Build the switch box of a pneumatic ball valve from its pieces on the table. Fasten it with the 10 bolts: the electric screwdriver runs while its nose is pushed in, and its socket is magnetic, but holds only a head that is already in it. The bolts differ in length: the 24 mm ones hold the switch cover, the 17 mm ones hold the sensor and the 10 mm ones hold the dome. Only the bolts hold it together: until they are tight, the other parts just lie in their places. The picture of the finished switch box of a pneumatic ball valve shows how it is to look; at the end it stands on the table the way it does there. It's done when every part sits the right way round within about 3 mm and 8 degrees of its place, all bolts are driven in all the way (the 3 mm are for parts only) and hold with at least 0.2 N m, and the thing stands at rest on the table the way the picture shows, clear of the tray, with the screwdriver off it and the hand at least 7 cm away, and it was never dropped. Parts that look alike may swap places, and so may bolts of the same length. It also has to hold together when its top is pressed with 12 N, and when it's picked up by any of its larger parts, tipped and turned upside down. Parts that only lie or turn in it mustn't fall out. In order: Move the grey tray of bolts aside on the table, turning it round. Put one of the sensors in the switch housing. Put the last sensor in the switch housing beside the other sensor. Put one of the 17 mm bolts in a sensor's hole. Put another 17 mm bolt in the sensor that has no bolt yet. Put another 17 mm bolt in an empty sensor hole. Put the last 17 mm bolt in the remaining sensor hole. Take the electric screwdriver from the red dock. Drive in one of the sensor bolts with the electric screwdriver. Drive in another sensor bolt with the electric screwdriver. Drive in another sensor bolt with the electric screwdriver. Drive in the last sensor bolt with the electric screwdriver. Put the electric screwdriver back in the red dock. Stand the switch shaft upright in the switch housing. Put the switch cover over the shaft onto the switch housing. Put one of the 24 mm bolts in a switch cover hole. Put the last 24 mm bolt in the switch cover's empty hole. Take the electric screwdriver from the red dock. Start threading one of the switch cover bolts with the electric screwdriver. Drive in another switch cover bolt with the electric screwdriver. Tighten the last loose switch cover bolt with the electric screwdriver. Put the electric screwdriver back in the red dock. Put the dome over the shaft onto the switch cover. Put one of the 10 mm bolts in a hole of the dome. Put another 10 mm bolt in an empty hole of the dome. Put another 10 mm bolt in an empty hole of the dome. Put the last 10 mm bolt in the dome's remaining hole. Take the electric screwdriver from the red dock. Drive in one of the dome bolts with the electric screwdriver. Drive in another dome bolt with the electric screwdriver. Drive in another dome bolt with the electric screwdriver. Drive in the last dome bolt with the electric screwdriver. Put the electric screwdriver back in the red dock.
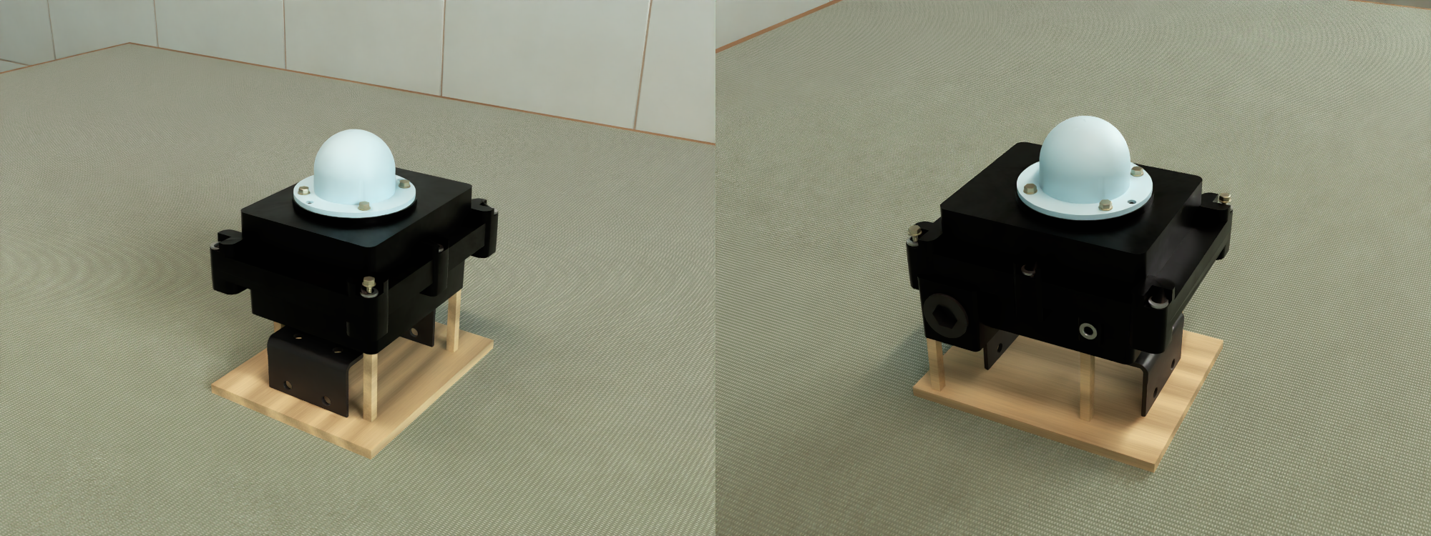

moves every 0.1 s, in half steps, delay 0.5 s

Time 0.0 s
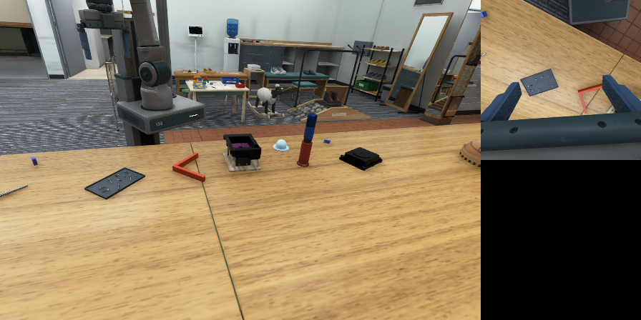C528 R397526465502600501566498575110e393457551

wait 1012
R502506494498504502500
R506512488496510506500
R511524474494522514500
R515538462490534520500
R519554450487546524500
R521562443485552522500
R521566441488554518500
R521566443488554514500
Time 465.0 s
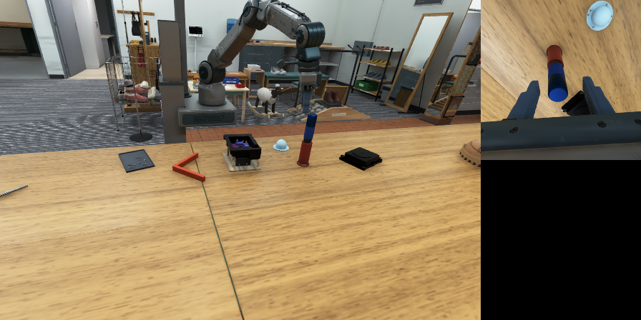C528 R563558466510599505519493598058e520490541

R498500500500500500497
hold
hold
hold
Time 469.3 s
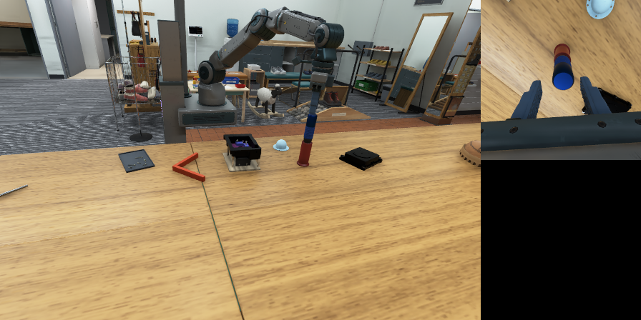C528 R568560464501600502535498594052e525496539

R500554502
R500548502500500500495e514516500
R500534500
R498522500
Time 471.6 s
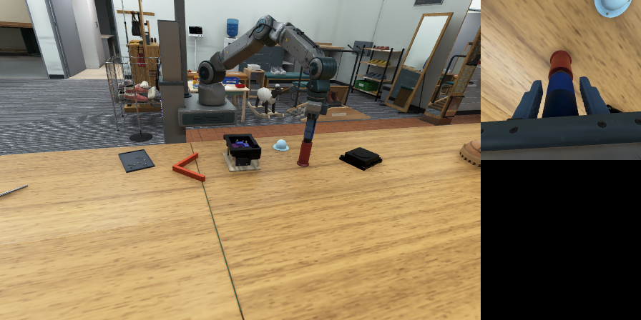C528 R568582465501600502534498594050e529501538

R500500500
hold
hold
hold
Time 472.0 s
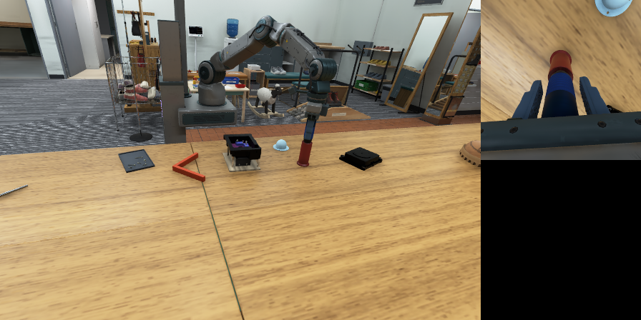C528 R568583465501600502534498594050e529501538

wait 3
R500500500500500500460
R500500500500500500460
R500500500500500500460
R500500502500500500490
R500500502500500500490
R500500500500500500490
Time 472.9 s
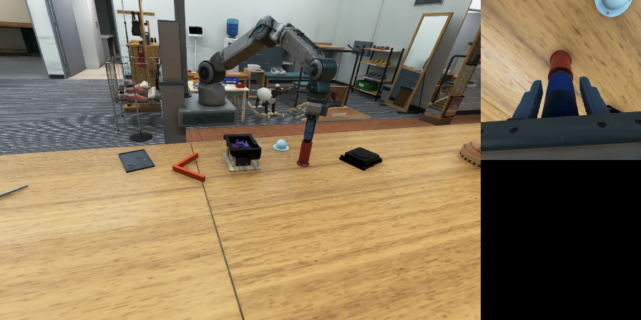C528 R568583465501600502534498594033e529501538

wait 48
R500496500
R500486500
R500468500
R500448500
R500430502
R498420500
R492420500
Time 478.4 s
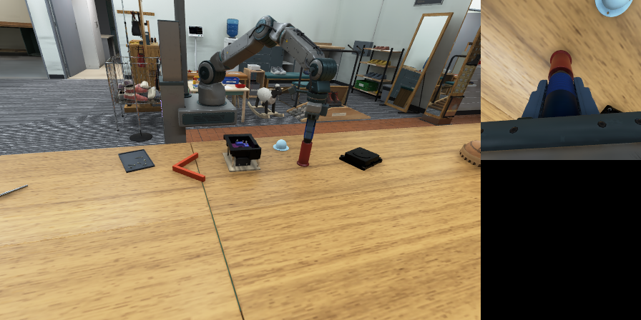C528 R568583465501600502535498594033e529501538

R484430500
R468446503
R444462505
R418480506
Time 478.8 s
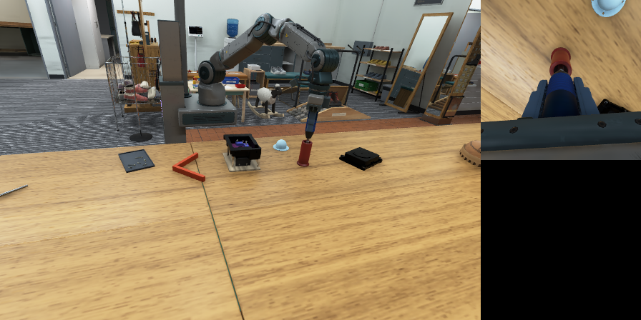C528 R568572465501600502534498594033e527497539

R404492508
R400500510
R398500510500500500500
R398500510
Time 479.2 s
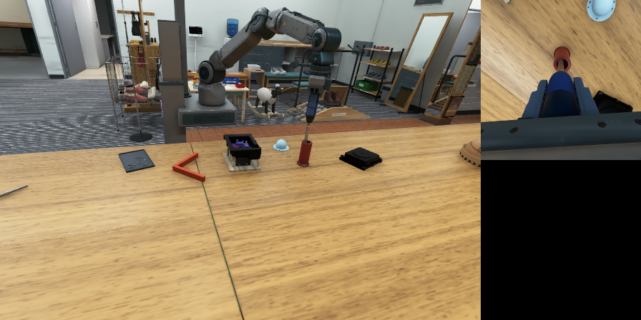C528 R562559465501600502535498594033e522491542

R398500508e462468517
R398502508
R398502508
R402502508
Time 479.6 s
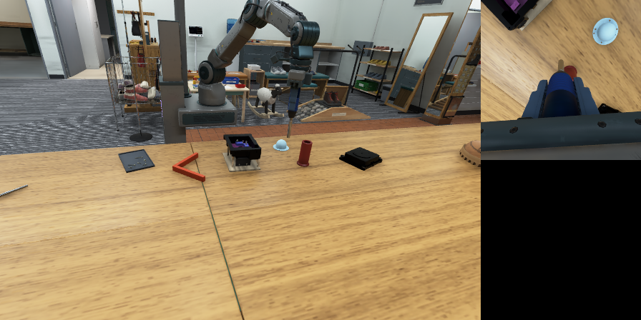C528 R542558467501600502534498594033e513481546

R408500508500500500500
R428500506
R452500505
R474500501
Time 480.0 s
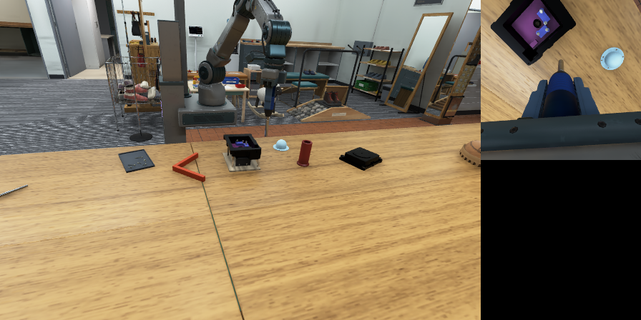C528 R521559468501600502534498594033e504474549

hold
hold
hold
hold
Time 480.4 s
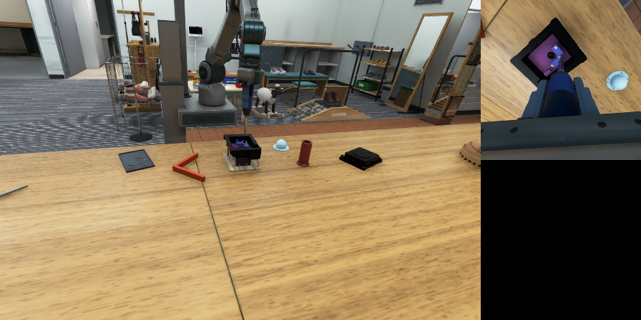C528 R507560469502600502535498594033e498471550

R500498502
hold
hold
hold
hold
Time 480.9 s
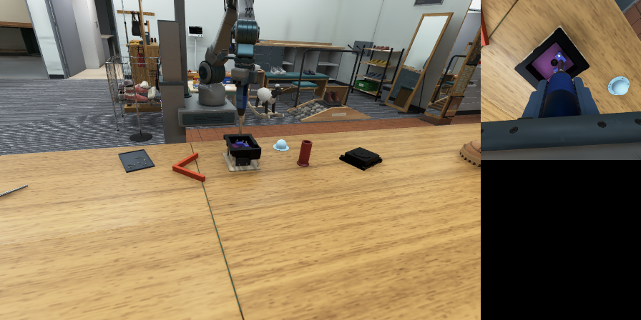C528 R505560469501600502534498594033e498471550

hold
hold
hold
hold
R500498500
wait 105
R498500500
R496504500
R494506500
R492506500
R492506500
R492508500
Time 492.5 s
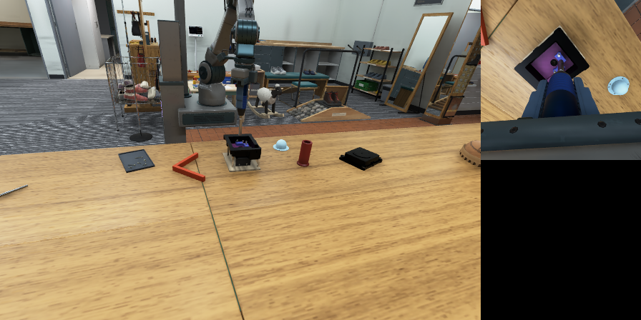C528 R505560470501600502534498594033e498471550

R494508500
R496508502
R498508502
R498506502
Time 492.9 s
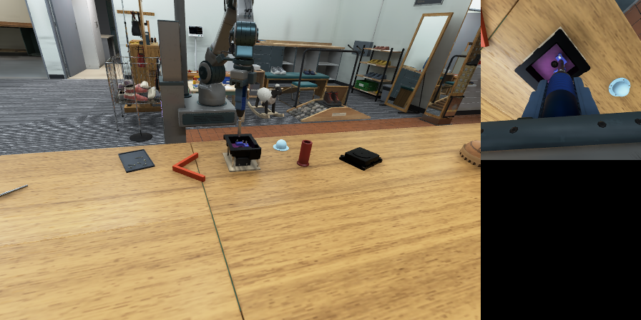C528 R503561469501600502535498594033e497471550

R498506500
R498504500
R500504500
R500504500
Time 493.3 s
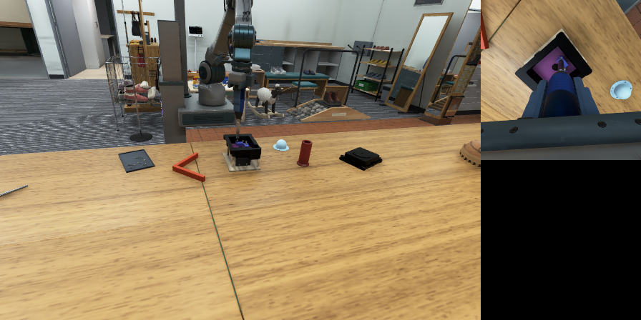C528 R502563470501600502534498594033e497471549

R498504502
R498504500
R498506500
hold
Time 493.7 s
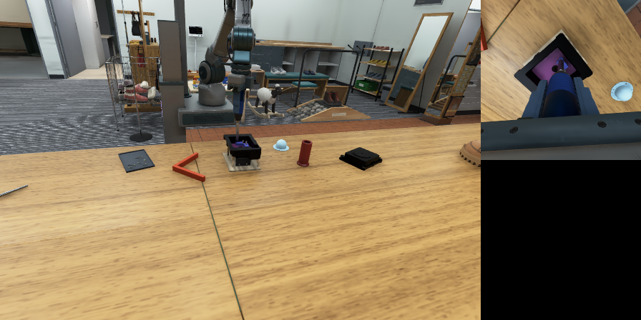C528 R502565469501600502534498594033e498472549

R500506500
hold
hold
hold
